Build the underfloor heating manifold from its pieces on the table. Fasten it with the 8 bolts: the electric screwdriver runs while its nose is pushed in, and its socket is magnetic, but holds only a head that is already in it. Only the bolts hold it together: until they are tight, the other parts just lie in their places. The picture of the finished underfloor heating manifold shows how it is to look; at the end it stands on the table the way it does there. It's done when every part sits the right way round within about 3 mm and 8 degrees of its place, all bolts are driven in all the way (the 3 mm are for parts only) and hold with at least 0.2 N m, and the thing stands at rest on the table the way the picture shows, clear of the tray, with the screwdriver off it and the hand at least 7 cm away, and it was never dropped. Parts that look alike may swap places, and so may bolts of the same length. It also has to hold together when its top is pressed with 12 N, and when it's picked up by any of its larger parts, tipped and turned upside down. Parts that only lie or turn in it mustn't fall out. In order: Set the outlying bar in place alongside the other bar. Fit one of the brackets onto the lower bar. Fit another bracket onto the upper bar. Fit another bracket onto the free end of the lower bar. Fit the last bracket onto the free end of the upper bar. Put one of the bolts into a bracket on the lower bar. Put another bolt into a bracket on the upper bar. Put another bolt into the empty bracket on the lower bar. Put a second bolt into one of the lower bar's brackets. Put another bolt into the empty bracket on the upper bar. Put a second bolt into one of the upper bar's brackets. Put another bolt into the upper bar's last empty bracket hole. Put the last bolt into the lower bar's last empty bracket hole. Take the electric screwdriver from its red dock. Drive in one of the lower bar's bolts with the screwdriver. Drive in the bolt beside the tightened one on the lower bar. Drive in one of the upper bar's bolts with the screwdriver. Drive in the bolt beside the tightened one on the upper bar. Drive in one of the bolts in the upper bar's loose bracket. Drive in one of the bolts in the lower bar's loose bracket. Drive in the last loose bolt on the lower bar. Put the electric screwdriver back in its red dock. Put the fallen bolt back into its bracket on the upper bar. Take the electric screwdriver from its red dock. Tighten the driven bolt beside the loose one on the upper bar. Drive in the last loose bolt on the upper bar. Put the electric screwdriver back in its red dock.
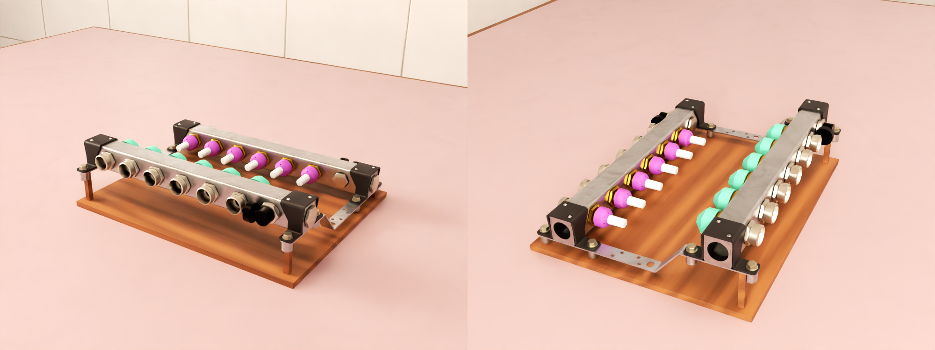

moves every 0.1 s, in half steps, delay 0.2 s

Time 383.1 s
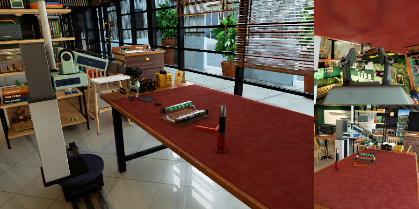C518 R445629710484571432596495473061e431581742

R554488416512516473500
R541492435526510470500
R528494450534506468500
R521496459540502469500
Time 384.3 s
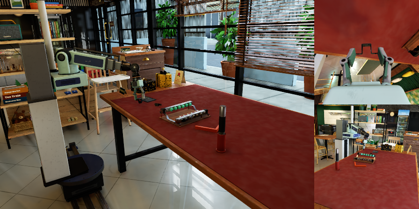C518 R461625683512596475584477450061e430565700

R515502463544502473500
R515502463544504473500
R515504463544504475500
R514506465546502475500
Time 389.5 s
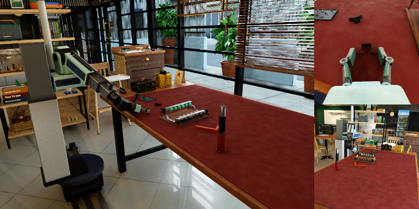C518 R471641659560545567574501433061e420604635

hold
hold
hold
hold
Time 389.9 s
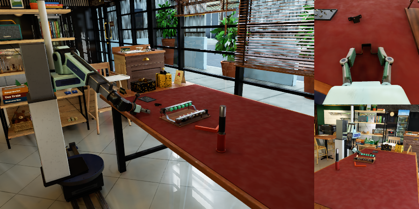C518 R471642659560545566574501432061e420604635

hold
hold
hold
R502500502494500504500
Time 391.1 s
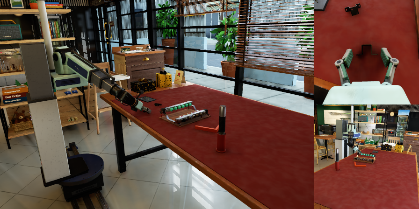C518 R472641660550565556574501433076e425594641

R506498506464500532500
R506498506464500532500
R506500506466500532500
R506500506466500532500
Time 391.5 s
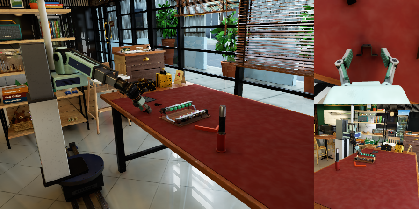C518 R473641661538583542574501433076e431585648

R506502506464500532500
R506502506464500534500
R506502506464500534500
R508504507464500532500
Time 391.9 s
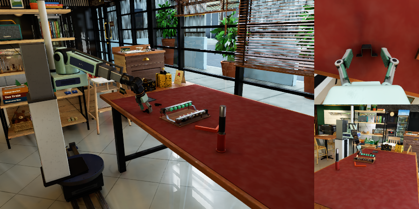C518 R474641662522594525574500432076e439580657

R506504506466500532500
R506502506468500530500
R506502504472500526500
R504502502479500519500
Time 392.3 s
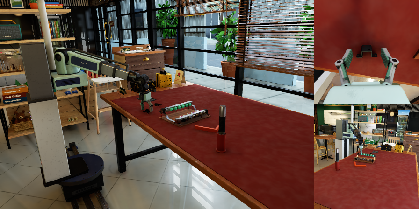C518 R475641663505600506574500432076e449578667

hold
R500500500
hold
hold
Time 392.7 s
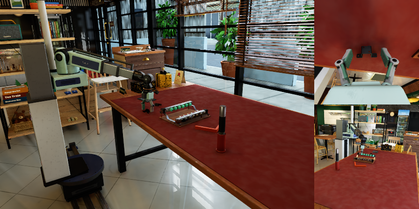C518 R475642663493599492573500432076e456578673

hold
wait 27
R500502500500500500460
R500502500500500500460
R500500500500500500460
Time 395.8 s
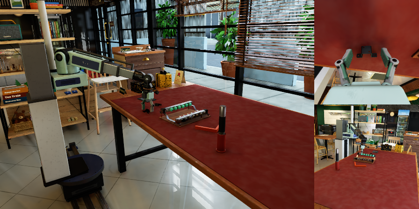C518 R475642663493599492573500432076e456578673

R500500500500500500460
R500500500500500500463
hold
hold
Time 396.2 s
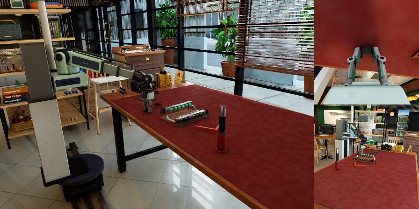C518 R475641664493599492573500432027e456578673

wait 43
R500494500
R500480500
R500460500
R502442496502500498500
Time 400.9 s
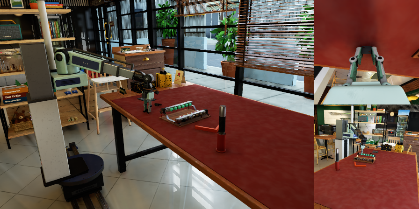C518 R475642663493599492573500432027e456578673

R507426488506502494500
R518410475511504485500
R529404458518504477500
R540406443522506469500
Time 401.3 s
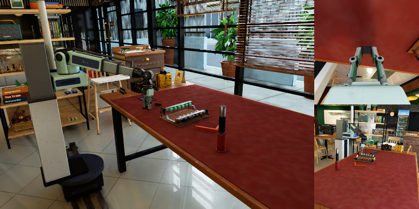C518 R476634663494600493573500432027e456571673

R551416431527506464500
R558430420529508462500
R562444412531508460500
R567456406531508460500
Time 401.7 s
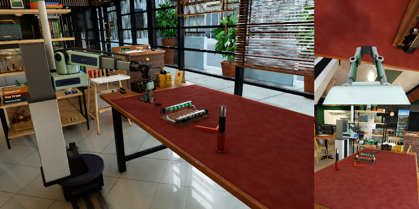C518 R481619655508600504571497430027e454559661

R569470403531508460500
R571480401533506460500
R571490399533506460500
R571496399533506462500
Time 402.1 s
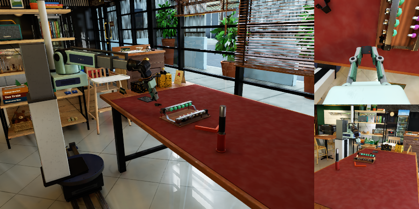C518 R491611641529594520567495426027e453556641

R571500399533508462500
R573504399533508462500
R573508397533506462500
R571514397535506462500
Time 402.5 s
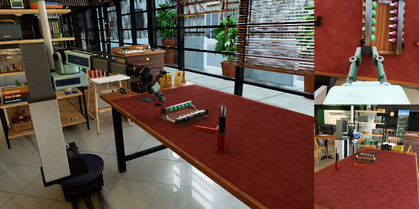C518 R503610626548581535564495423027e455561620

R571522401535506462500
R569532407533504464500
R560542420528504468500
R547554437522504475500
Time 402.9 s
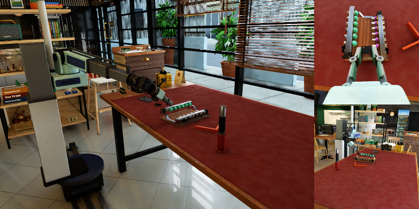C518 R514612610563562546561497421027e459573599

R531558456515502483500
R518558473509502491500
R509550485
R504544494502500498500
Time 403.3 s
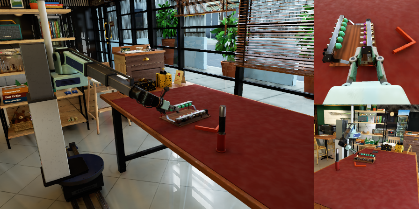C518 R522620599572545553559499419027e464588585

R502530498
hold
R500510500
hold
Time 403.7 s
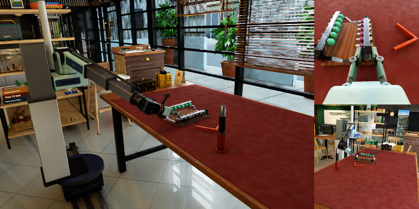C518 R524627597573542553559500419027e464596583

R500502500
hold
hold
hold
